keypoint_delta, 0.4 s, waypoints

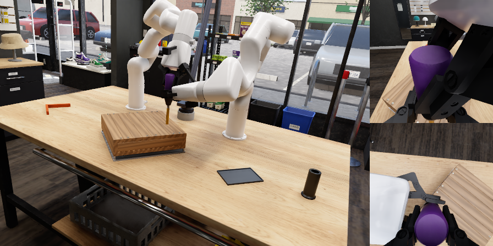R -37 209 1038, -19 90 -40, -90 0 43, 36. L -37 257 1030, -78 25 57, 59 0 81, 36. Camera 522, 3 34 94, 100 -9 0

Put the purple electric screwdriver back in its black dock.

R500500500520500491480500510 L500500500480499472521499529
